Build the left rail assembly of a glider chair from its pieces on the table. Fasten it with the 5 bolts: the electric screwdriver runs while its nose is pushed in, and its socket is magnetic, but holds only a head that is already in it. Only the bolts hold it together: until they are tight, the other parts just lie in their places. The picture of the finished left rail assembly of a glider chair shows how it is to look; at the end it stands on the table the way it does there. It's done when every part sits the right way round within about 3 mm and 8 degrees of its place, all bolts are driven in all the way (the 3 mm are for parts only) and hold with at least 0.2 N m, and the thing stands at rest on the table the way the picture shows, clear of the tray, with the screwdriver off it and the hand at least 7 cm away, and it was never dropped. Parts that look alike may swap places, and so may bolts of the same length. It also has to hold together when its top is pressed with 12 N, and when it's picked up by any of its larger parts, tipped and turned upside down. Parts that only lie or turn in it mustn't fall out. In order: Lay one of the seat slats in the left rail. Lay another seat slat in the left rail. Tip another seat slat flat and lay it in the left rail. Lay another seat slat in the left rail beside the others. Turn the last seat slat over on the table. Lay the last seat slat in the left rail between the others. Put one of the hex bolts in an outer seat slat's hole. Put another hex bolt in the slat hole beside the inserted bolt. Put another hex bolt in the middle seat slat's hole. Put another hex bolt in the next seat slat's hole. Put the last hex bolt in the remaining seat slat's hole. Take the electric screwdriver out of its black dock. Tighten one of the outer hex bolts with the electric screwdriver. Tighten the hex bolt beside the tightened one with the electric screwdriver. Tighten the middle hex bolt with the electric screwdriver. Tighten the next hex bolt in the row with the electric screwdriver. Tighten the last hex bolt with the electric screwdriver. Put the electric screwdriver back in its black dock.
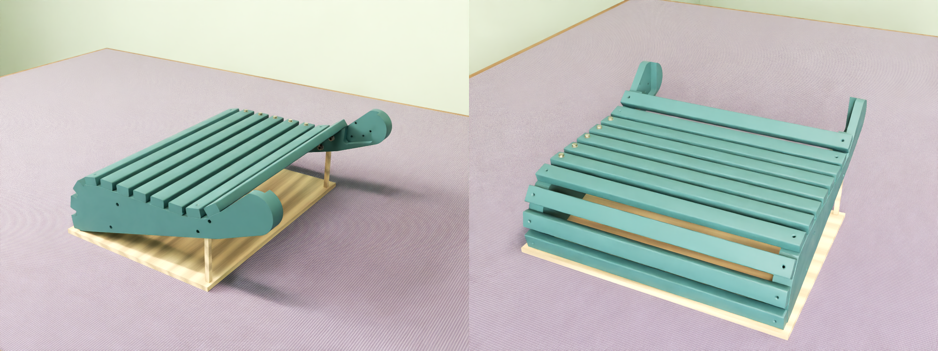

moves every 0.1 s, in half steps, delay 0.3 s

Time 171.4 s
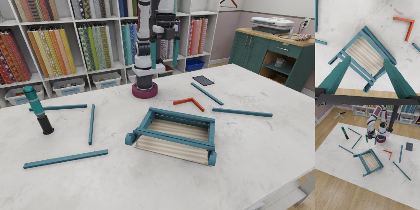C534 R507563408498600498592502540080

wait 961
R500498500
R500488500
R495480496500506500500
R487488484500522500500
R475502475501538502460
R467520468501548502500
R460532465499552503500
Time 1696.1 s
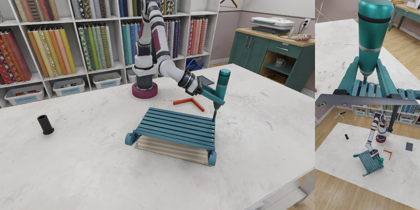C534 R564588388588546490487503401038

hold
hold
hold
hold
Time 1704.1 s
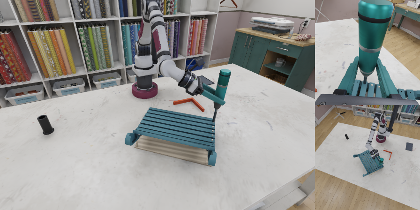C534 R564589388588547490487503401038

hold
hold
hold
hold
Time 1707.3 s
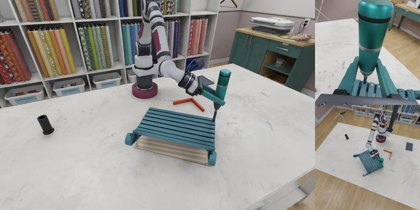C534 R564589387588547490487503401038

hold
hold
hold
hold
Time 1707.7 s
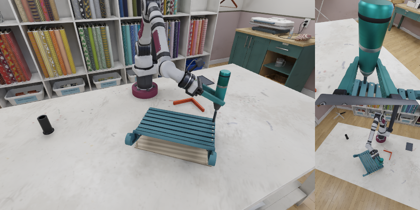C534 R564589387588546490487503401038

hold
hold
R500504500
R500506500
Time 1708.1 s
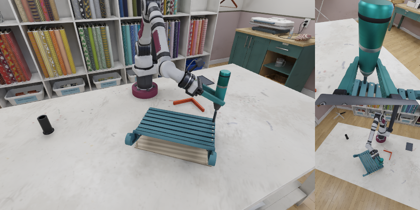C534 R564589387588546490487503401038

hold
hold
R501504502
hold
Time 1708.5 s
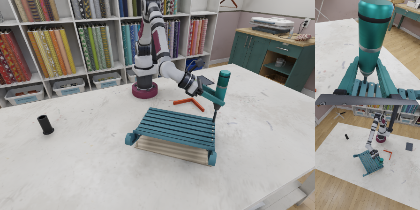C534 R564590387588546490487503401038

hold
R500504500
hold
hold
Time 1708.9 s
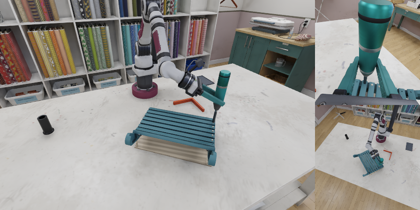C534 R564590388588546489487503401038

hold
R502506499
hold
R500504500
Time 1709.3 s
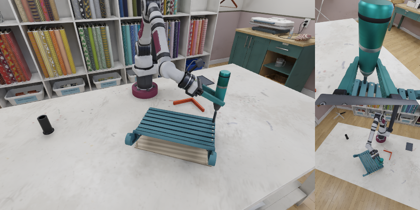C534 R564590387588546490487503401038

hold
hold
R501506502
hold
